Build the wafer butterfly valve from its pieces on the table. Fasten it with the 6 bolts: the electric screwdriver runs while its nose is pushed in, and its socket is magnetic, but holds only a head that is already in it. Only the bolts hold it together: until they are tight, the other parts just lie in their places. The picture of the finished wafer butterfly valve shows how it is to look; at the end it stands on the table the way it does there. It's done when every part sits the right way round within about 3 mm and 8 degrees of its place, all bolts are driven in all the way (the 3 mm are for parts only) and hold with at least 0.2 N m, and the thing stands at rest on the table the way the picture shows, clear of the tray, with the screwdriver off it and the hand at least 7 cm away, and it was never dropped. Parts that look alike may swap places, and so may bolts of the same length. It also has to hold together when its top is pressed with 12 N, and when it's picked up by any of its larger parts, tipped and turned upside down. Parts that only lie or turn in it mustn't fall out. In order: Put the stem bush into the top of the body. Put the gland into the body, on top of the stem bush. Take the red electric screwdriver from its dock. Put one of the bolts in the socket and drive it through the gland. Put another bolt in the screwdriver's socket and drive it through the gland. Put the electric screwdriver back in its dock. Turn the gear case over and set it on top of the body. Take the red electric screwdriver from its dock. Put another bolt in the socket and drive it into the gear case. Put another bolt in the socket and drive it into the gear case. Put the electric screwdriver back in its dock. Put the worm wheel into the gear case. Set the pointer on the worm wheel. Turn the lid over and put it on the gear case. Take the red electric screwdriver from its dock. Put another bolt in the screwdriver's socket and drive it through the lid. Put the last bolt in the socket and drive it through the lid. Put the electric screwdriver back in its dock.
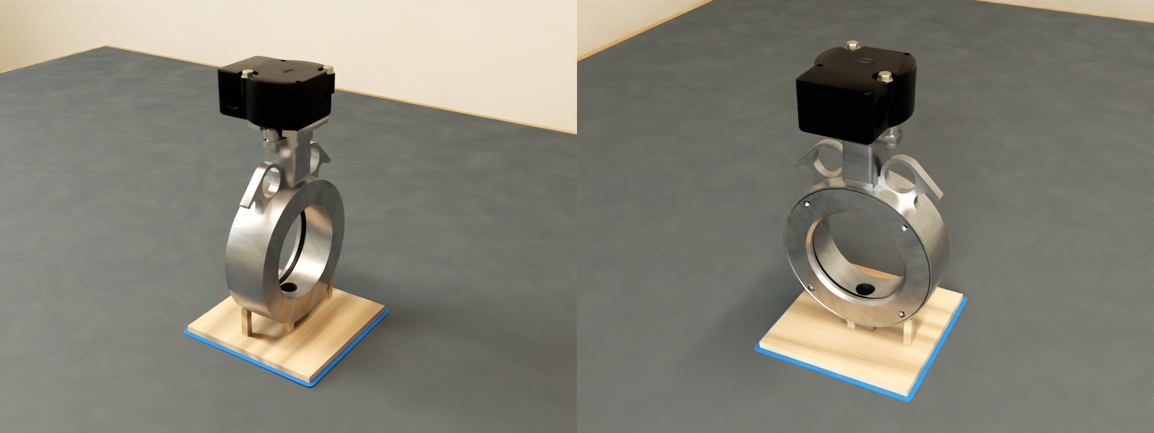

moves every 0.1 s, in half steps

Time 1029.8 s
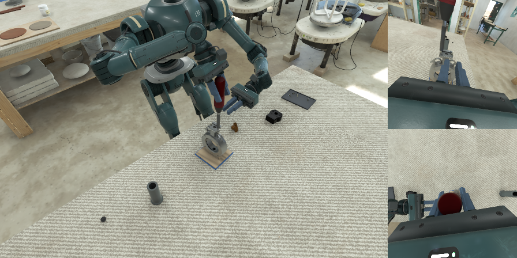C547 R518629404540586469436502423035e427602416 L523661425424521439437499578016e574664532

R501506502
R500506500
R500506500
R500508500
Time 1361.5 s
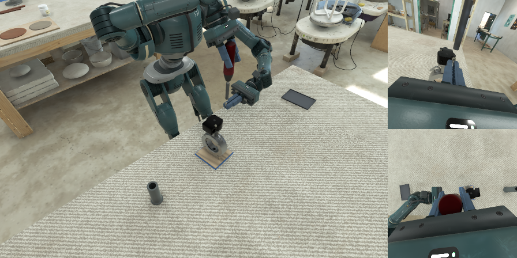C547 R528609422541586469436502423035e435572427 L523655424422511438437498578003e579657532

hold
hold
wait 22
R499502503
R497510503
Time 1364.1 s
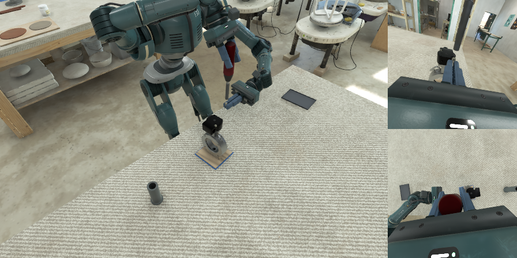C547 R528609422541586468436502423035e434572427 L523655424422511438437498578003e579657532

R495518502e493500499
R496518502
R498514501
R500510500 L500498500
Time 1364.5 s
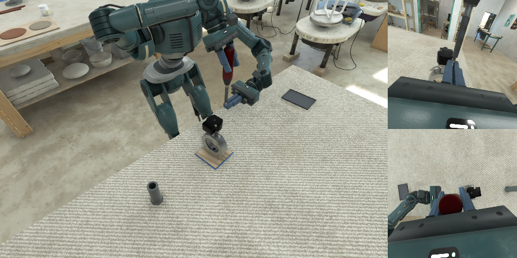C547 R527613422541586468436502423035e434573426 L523655424422511438437498578003e579657532

R500508500
R498506501
R498506501
R500504500501500502500
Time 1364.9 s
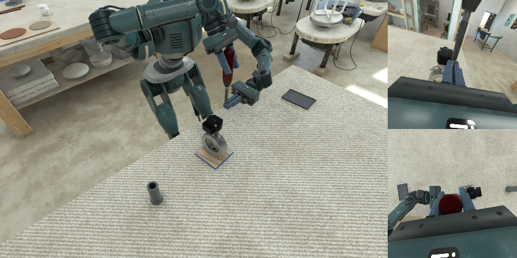C547 R527615422541586468436502423035e433574426 L523655424422512438437498578003e580657532

R500504500
hold
R498504501
R500506500
hold
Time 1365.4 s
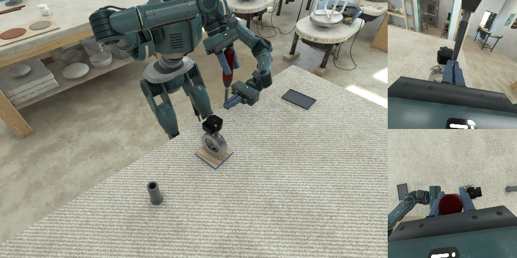C547 R527615422541586469436502423035e434574426 L523655424423512438437498578003e580656532

R500506500
hold
R500506500
R500508500
